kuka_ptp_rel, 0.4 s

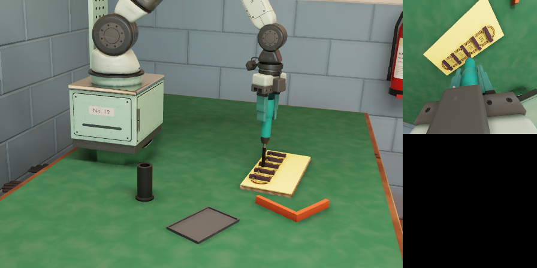R joints -12 37 -10 113 10 31 29, 446 -1 173, 1 -1 -100, -55 -83 0, 34. Camera 577 -1385 552, -21 93 -31, 97 24 4

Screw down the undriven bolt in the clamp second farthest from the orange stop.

PTP_REL {A1 0.00, A2 -0.09, A3 0.00, A4 0.15, A5 0.00, A6 -0.06, A7 -0.01}
GRIP(0.3)
